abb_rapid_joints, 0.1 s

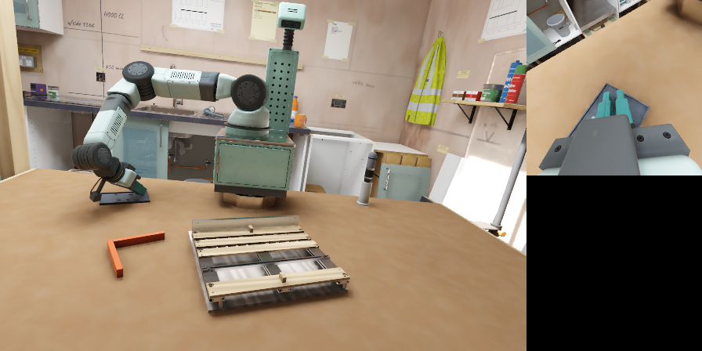R joints 98 87 50 96 -73 97 -162, 65 -372 785, -69 34 -64, 45 89 0, 11. Camera 1062 -43 1160, -96 8 -27, 5 99 11
MoveAbsJ [98.4,86.6,49.8,96.0,-72.6,97.0,-162.4], vmax, fine, tool0;
g_MoveTo 11.1;

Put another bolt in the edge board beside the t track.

MoveAbsJ [98.4,86.7,49.7,95.9,-72.7,96.9,-162.4], vmax, fine, tool0;
